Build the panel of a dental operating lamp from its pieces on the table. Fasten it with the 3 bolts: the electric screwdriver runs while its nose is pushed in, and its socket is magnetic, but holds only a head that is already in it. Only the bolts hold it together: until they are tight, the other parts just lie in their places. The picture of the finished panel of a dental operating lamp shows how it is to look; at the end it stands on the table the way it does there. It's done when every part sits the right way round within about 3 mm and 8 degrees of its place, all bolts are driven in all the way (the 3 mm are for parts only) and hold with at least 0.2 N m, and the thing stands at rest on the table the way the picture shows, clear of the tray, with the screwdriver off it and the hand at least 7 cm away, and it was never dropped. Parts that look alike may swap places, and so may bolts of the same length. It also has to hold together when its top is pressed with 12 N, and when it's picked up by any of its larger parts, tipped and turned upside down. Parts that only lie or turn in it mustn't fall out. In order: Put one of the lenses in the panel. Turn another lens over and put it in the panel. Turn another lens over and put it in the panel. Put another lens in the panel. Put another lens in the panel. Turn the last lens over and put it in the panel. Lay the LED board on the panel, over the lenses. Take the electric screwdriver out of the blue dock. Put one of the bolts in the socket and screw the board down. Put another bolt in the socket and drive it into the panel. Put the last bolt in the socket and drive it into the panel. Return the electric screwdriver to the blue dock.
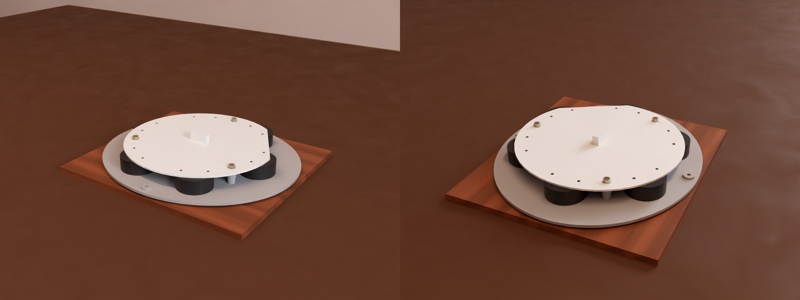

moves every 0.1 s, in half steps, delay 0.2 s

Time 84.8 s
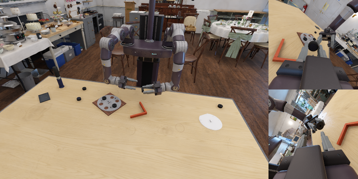C536 R507653472597504477481569430052e453583493 L518656462401513501495457590035e576581475

R502498504 L498494527506512508500
hold
L502498504
hold
hold
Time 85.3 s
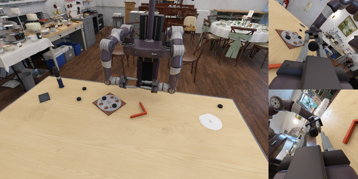C536 R508653475598499482487571431052e453585493 L515654473402500520518450585035e574587475

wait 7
R501498502498500501500 L501498502502500499500
R504498500490500502500 L501498502510500498500
R511500500476500506500 L501498502520500496500
R516500497458500509500 L501498502534502492500
R523500497446500510500 L501498502544502490500
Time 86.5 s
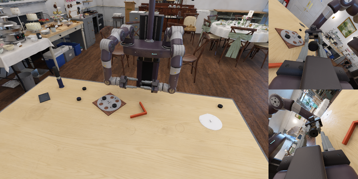C536 R509653475598500482486565425052e454585493 L515654473402500520517444581035e574587475

R524500496452500509500 L501498502548500491500
R523500497468500507500 L501498502544500492500
R517500499484500504500 L501496502536500493500
R509500501 L501498502526500495500
R503498501
